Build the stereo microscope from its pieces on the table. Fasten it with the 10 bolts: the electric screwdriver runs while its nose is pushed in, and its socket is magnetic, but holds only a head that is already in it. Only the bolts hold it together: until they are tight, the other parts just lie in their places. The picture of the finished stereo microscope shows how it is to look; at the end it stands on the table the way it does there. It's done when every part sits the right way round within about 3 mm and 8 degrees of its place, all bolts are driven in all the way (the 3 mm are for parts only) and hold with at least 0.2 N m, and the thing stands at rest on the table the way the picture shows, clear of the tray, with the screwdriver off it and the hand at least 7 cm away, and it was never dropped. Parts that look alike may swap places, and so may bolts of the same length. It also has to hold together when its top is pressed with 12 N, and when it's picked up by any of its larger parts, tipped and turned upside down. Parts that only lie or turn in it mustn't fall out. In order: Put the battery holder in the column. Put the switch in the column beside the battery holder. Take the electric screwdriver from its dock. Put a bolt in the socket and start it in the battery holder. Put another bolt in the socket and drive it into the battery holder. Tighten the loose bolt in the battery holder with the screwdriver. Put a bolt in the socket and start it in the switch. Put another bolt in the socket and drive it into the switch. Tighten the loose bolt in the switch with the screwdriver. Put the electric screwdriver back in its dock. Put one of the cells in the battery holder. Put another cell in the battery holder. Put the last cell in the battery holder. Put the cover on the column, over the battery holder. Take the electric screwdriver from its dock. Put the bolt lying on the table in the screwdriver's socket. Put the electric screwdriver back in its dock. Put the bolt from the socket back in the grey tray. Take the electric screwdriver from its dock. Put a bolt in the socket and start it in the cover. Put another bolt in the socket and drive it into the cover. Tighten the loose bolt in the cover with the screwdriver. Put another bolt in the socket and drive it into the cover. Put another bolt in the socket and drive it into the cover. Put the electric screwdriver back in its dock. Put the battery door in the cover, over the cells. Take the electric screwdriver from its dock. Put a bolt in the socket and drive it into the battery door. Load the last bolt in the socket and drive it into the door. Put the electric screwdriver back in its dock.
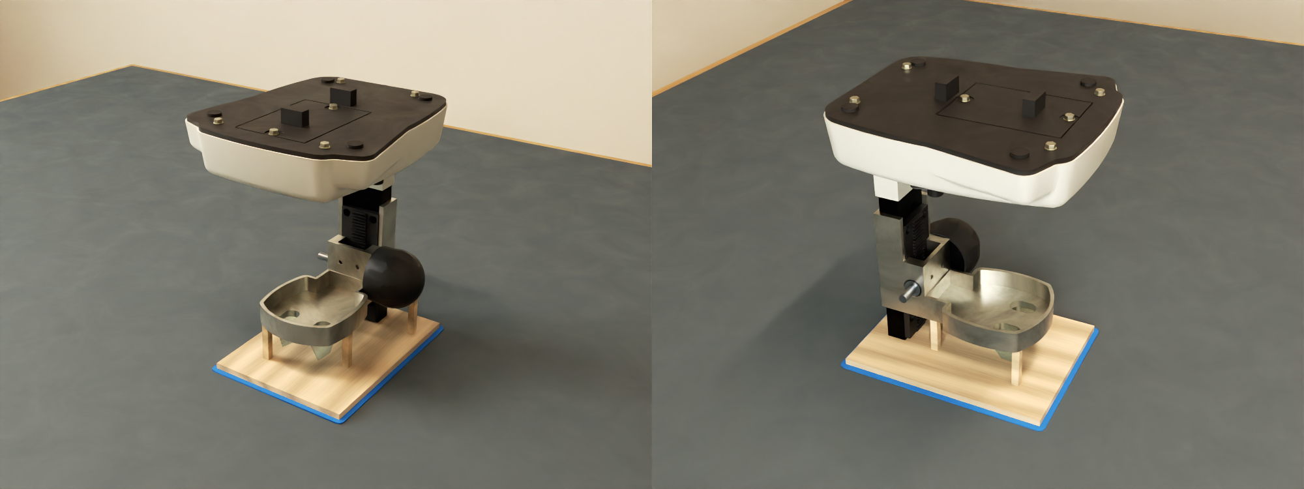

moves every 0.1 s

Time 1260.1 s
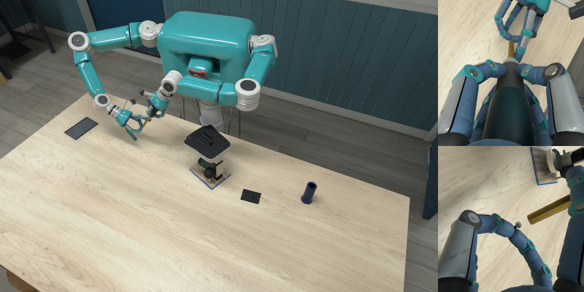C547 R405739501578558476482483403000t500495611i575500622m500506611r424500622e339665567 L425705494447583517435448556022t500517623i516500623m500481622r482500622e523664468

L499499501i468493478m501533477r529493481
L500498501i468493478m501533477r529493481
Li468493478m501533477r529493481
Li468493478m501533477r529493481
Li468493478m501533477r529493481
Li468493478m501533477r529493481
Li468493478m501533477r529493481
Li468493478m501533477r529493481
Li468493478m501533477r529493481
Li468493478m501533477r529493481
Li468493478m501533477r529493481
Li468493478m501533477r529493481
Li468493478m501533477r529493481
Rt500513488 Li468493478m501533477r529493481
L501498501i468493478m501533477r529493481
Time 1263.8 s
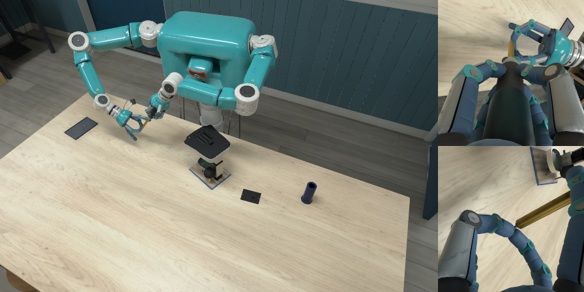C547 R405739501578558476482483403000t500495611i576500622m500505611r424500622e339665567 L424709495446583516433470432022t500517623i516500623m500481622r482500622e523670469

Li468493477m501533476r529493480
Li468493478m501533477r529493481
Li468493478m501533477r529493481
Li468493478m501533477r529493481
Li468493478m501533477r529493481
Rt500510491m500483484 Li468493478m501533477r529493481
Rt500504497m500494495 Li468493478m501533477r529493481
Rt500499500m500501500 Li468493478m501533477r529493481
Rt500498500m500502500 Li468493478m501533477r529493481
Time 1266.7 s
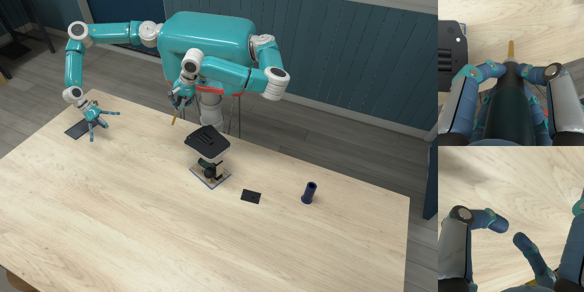C547 R358745511550585485565452442012t500487611i594500611m500513611r408500612e337658579 L458681477467594510407469482022t500517623i516500623m500481622r482500622e545650465

R449509512488468520500 L538475478491520492500i468493477m501533477r529492481
R450509511490467520500r497500497 L542481476491522492500i468493477m501533477r529492481
R450511510493466519500 L545487474492523491500i469493477m501533477r529492481
R449512510495465518500e501505491 L547493474493523491500i469493477m501533477r529492481
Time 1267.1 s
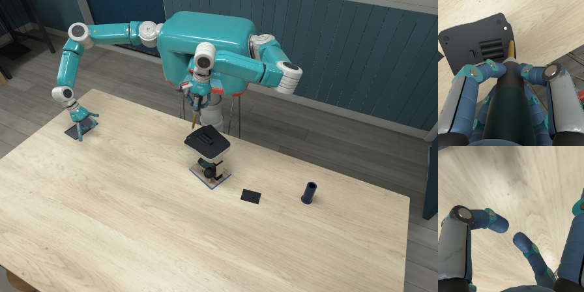C547 R332751516527596492596473495012t500487611i594500611m500513611r406500610e337660579 L479674465483598505404482520022t500517623i516500623m500481622r482500622e555645466

R449513510496464517500 L546495474493524490500i469493477m501533477r529492481
R450513510498465516500r498500498 L545497475494525490500i469493478m501533477r529492481e525489508
R452515509500466516500r498500498e501514490 L543500476495524490500i469493477m501533477r529492481e525484511
R461512508500471513500 L533502482496518492500i469493478m501533477r529492481
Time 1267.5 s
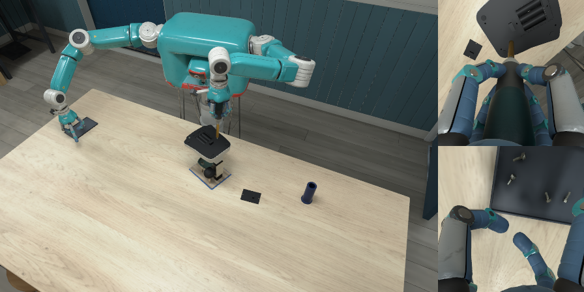C547 R311758520506600499589495545012t500487611i594500611m500513611r407500612e338665574 L498674455498600501415498553022t500517623i516500623m500481622r482500622e566640469

R470507507501478509500r498500498 L522507488498513495500i469493477r529492481
R485506506501488505500r498500498 L511511495499507497500i469493477r529492481
R495501502r498500498 L504509499i469493477r529492481
Rr496500496 Li469493477r529492481
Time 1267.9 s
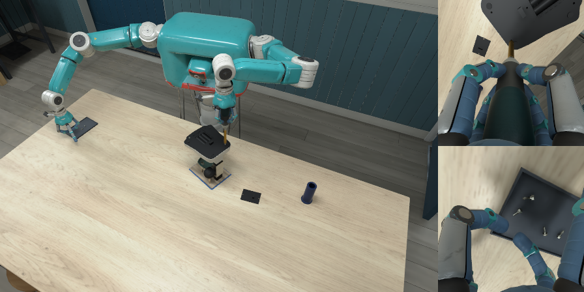C547 R304760521501600500582499558012t500487611i594500611m500513611r409500613e338667573 L502679452502600500420502561022t500517623i516500623m500481622r482500622e570641470

Li469493477r529492481
R501498501 Li469493477r529492481
Li469493477r529492481
L500498501i469493477r529492481
Li469493477r529492481
Li469493477r529492481
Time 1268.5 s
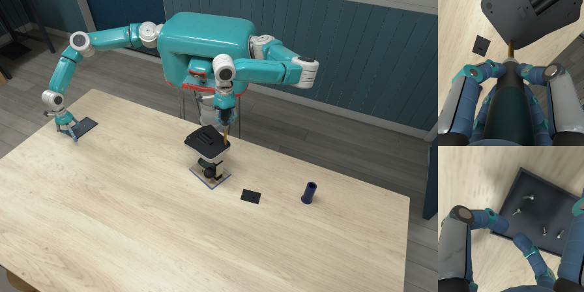C547 R305760521500600500582499558012t500487611i594500611m500513611r408500612e338667573 L502679452502600500420502560022t500517623i516500623m500481622r482500622e570642470

Li469493477r529492481
Li469493478r529492481
Li469493478r529492481
Li469493477r529492481
Li469493477r529492481
Li469493478r529492481
Li469493478r529492481
Li469493478r529492481
Li469493478r529492481
Li469493478r529492481
L501498501i469493478r529492481
L501500501i469493478r529492481
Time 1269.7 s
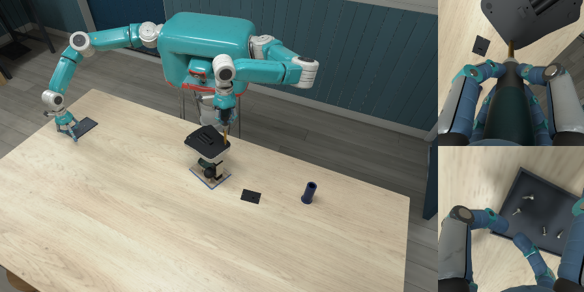C547 R305760521500600500582499558012t500487611i594500611m500513611r408500612e338667573 L502679452502600499420502560022t500517623i516500623m500481622r482500622e570642470

L501501502i469493478r529492481
L501500502i469493478r529492481
L500500501i469493478r529492481
L500500500i469493478r529492481
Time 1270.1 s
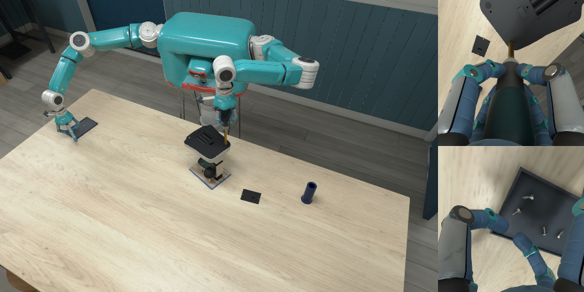C547 R305760521500600500582499558012t500487611i594500611m500513611r408500612e338667573 L502681452502600499420502560022t500517623i516500623m500481622r482500622e571642470

L500500500i469493478r529492481
L501500501i469493478r529492481
L501500502i469493478r529492481
L500500501i469493478r529492481
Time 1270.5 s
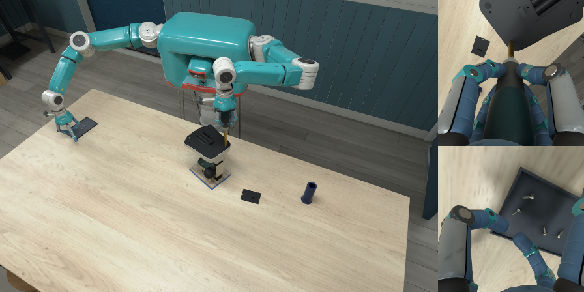C547 R305760521500600500582499558012t500487611i594500611m500513611r408500612e338667573 L502682452502600500420502560022t500517623i516500623m500481622r482500622e571643469

L500500501i469493478r529492481
L500498501i469493478r529492481
Li469493478r529492481
Li469493478r529492481
Li469493478r529492481
Li469493478r529492481
Li469493478r529492481
Li469493478r529492481
Li469493478r529492481
Li469493478r529492481
L501497501i469493478r529492481
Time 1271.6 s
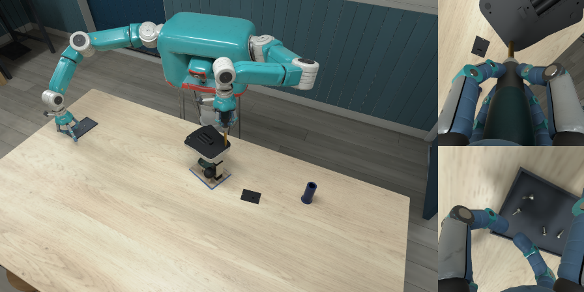C547 R305760522500600500582499558012t500487611i594500611m500513611r408500612e338667573 L502682452502600499420502560022t500517623i516500623m500481622r482500622e571643469

L501495500i469493478r529492481
L500494500i469493478m500533476r529492481
L500494501i469493478r529492481
L500495502i469493478r529492481
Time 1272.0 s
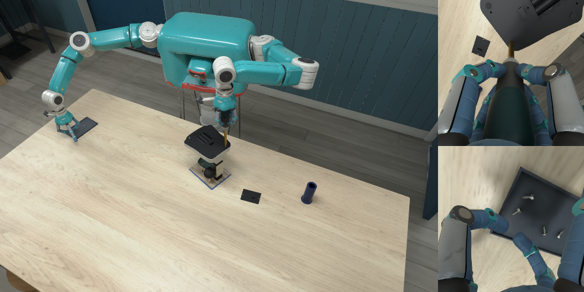C547 R305760521500600500582499558012t500487611i594500611m500513611r408500612e338667573 L502681452502600500420502560022t500517623i516500623m500481622r482500622e571643469

Li469493478r529492481
L500497501i469492478r529492481
Li469492478m500533477r529492481
Li469492478r529492481
Li469492478r529492481
L500498501i469492478m500533476r529492481
L500499501i469492478r529492481
L501500501i469492478r529492481
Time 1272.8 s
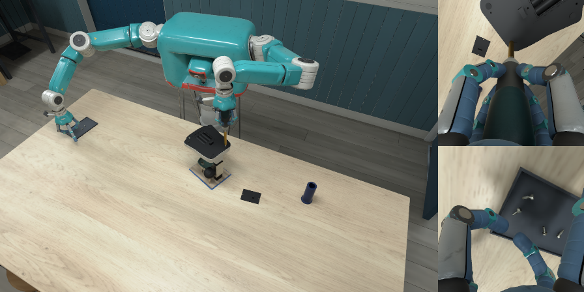C547 R305760521500600500582499558012t500487611i594500611m500513611r408500612e338667573 L502681452502600499420502560022t500517623i516500623m500481622r482500622e570643469

L501500501i469492478m500533477r529492481
L501499501i469492478r529492481
L500499502i469492478r529492481
Li469492478m500533476r529492481
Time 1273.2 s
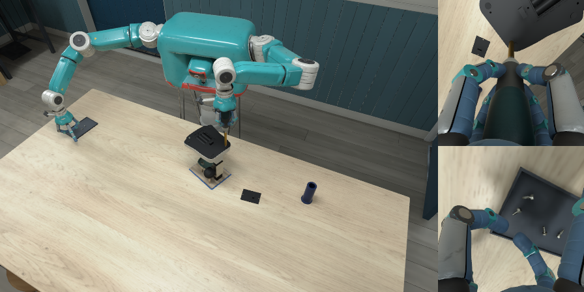C547 R305760521500600500582499558012t500487611i594500611m500513611r408500612e338667573 L502682452502600500420502560022t500517623i516500623m500481622r482500622e571643469

Li469492478m500533477r529492481
Li469492478r529492481
Li469492478r529492481
Li469492478r529492481
Li469492478r529492481
Li469492478r529492481
L500496501i469492478r529492481
L500494501i469492478r529492481
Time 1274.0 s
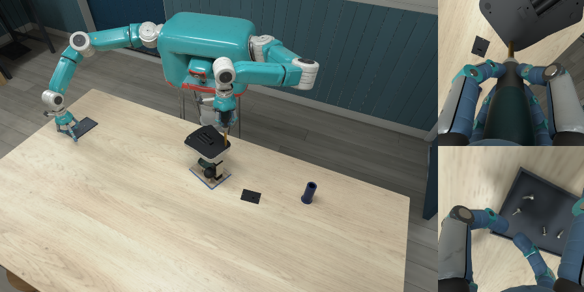C547 R305760521500600500582499558012t500487611i594500611m500513611r408500612e338667573 L502682452502600499420502560022t500517623i516500623m500481622r482500622e571643469

L500494501i469492478m500533476r529492481
L501495501i469492478r529492481
Li469492478r529492481
Li469492478r529492481
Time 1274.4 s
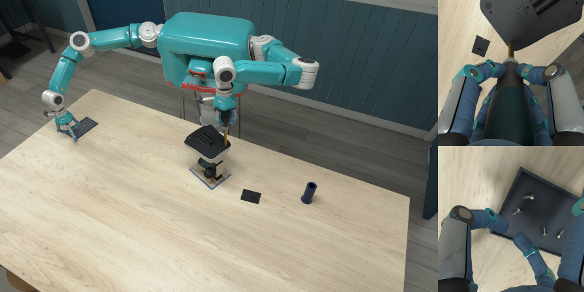C547 R305760521500600500582499558012t500487611i594500611m500513611r408500612e338667573 L502681452502600499420502560022t500517623i516500623m500481622r482500622e571643469

L500497501i469492478r529492481
Li469492478r529492481
Li469492478r529492481
L500498502i469492478r529492481
L500499502i469492478r529492481
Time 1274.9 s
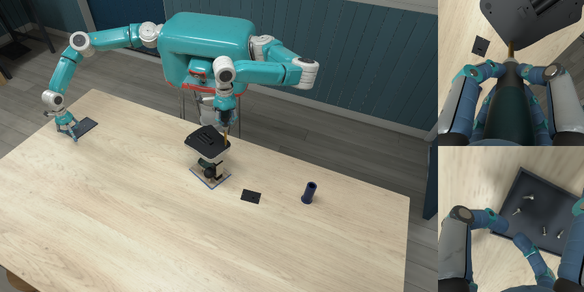C547 R305760521500600500582499558012t500487611i594500611m500513611r408500612e338667573 L502681453502600499420502560022t500517623i516500623m500481622r482500622e571643469

L500500501i469492478r529492481
L500501500i469492478m500533477r529492481
L500501500i469492478r529492481
L501500501i469492478r529492481
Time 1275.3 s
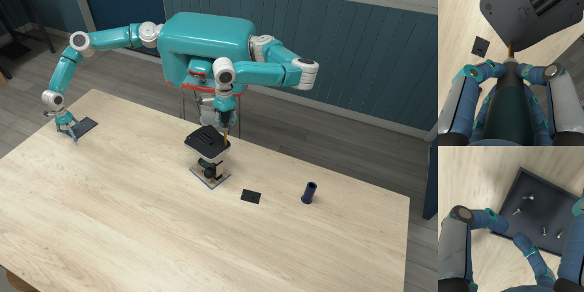C547 R305760522500600500582499558012t500487611i594500611m500513611r408500612e338667573 L502682452502600499420502560022t500517623i516500623m500481622r482500622e570643469

L501498501i469492478r529492481
Li469492478r529492481
L500498501i469492478m500533476r529492481
Li469492478r529492481
Li469492478m500533477r529492481
Li469492478r529492481
Li469492478r529492481
Li469492478r529492481
L500497501i469492478r529492481
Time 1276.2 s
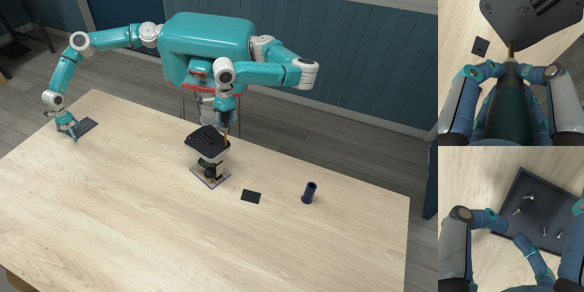C547 R305760522500600500582499558012t500487611i594500611m500513611r408500612e338667573 L502682452502600499420502560022t500517623i516500623m500481622r482500622e571643469

L501495501i469492478r529492481
L501494501i469492478r529492481
L501493500i469492478r529492481
Li469492478r529492481
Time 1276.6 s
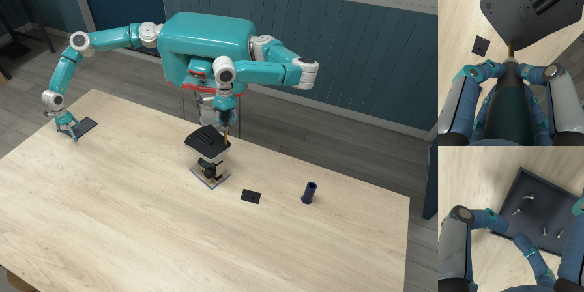C547 R305760521500600500582499558012t500487611i594500611m500513611r408500612e338667573 L502681452502600499420502560022t500517623i516500623m500481622r482500622e571643469

L500496501i469492478m500533476r529492481
Li469492478r529492481
Li469492478m500533477r529492481
Li469492478r529492481
Li469492478r529492481
Li469492478r529492481
L501499501i469492478r529492481
Li469492478r529492481
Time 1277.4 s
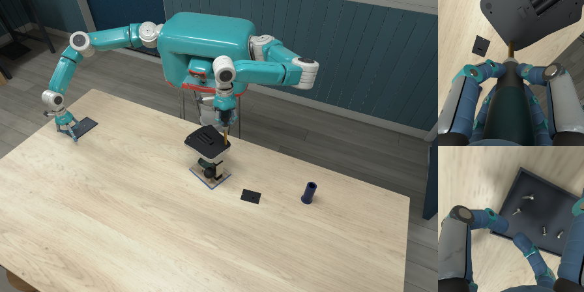C547 R305760521500600500582499558012t500487611i594500611m500513611r408500612e338667573 L502681452502600499420502560022t500517623i516500623m500481622r482500622e570643469

L500500501i469492478m500533476r529492481
L500500501i469492478r529492481
L500500501i469492478r529492481
Li469492478m500533477r529492481
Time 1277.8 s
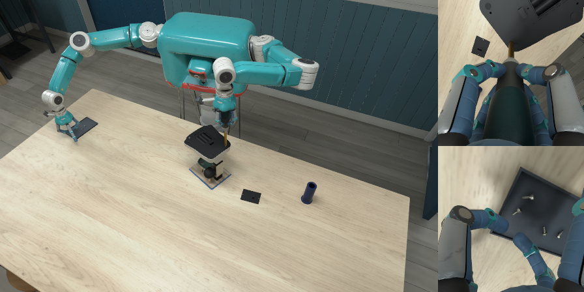C547 R305760521500600500582499558012t500487611i594500611m500513611r408500612e338667573 L502682452502600500420502560022t500517623i516500623m500481622r482500622e571643469

Li469492478r529492481
Li469492478r529492481
Li469492478r529492481
Li469492478r529492481
Li469492478r529492481
Li469492478r529492481
L500497501i469492478r529492481
L500495501i469492478r529492481
L500494501i469492478r529492481
Li469492478r529492481
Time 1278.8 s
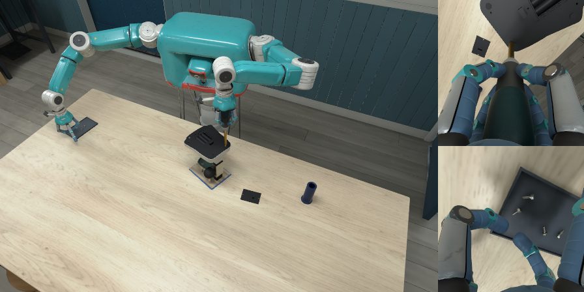C547 R305760521500600500582499558012t500487611i594500611m500513611r408500612e338667573 L502681452502600499420502560022t500517623i516500623m500481622r482500622e570643469

L500496501i469492478r529492481
Li469492478r529492481
Li469492478r529492481
L500498501i469492478r529492481
Li469492478r529492481
Li469492478r529492481
L500498501i469492478r529492481
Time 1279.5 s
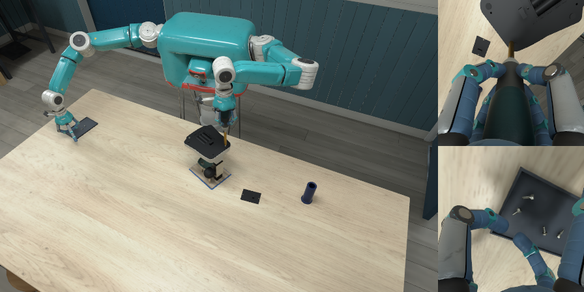C547 R305760521500600500582499558012t500487611i594500611m500513611r408500612e338667573 L502681452502600500420502560022t500517623i516500623m500481622r482500622e570643469

L501499502i469492478r529492481
L501500501i469492478r529492481
L500500501i469492478r529492481
L500500501i469492478r529492481
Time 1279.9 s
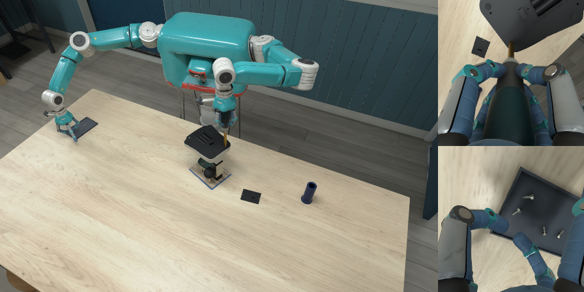C547 R305760521500600500582499558012t500487611i594500611m500513611r408500612e338667573 L502682452502600500420502560022t500517623i516500623m500481622r482500622e570643469

Li469492478r529492481
L500498501i469492478r529492481
Li469492478r529492481
Li469492478r529492481
Li469492478r529492481
Li469492478r529492481
Li469492478r529492481
Li469492478r529492481
Li469492478r529492481
Li469492478r529492481
Li469492478r529492481
Li469492478r529492481
Li469492478r529492481
Li469492478r529492481
L501500501i469492478r529492481
L501502501i469492478r529492481
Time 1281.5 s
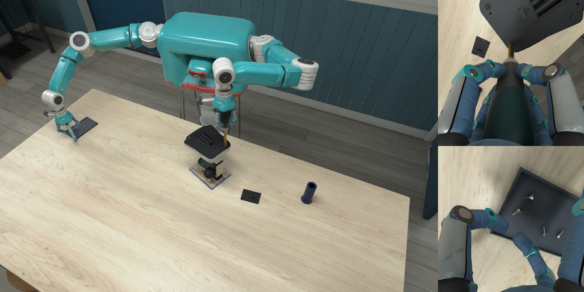C547 R305760522500600500582499558012t500487611i594500611m500513611r408500612e338667573 L502682452502600499420502560022t500517623i516500623m500481622r482500622e570643469

Li469492478r529492481
L501502500i469492478r529492481
L500503500i469492478r529492481
Li469492478r529492481
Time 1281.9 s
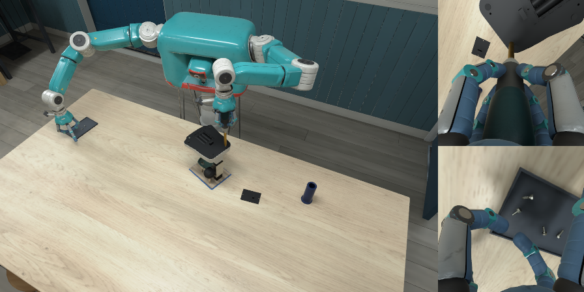C547 R305760522500600500582499558012t500487611i594500611m500513611r408500612e338667573 L502683452502600499420502560022t500517623i516500623m500481622r482500622e570644469

L501503501i469492479r529492482
L501503501i469492479m500532478r529492482
Li469492479r529492482
L501503500i469492478m500533477r529492481
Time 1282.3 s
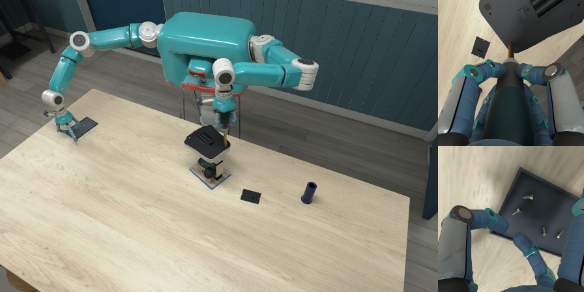C547 R305760522500600500582499558012t500487611i594500611m500513611r408500612e338667573 L502683452502600499420502560022t500517623i516500623m500481622r482500622e570644469

L501504500i469492478r529492481
Li469492478r529492481
Li469492479r529492482
Li469492479r529492482
